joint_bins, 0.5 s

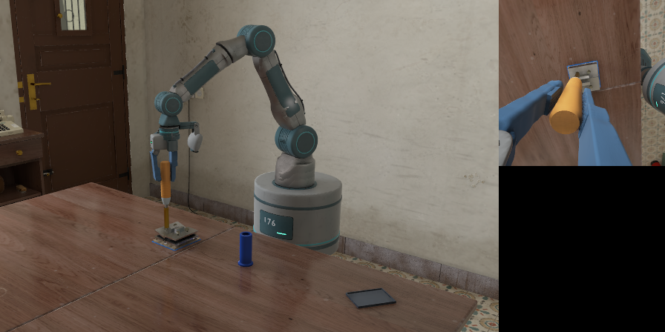R joints 25 21 106 0 53 -84, 488 -218 986, 1 0 -100, -85 52 0, 32. Torso joints 142. Base. Camera 1752 979 1505, -79 -55 -27, -57 82 1

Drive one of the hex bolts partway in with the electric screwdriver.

129 128 127 128 129 127 0 128 128 128 128
